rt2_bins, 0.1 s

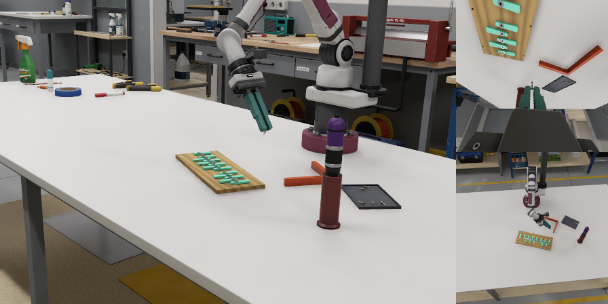R 395 106 903, 6 62 -78, -99 14 4, 6. Camera 1346 1030 1213, -64 -71 -27, -75 66 2

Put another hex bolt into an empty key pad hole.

0 133 111 124 142 126 131 235
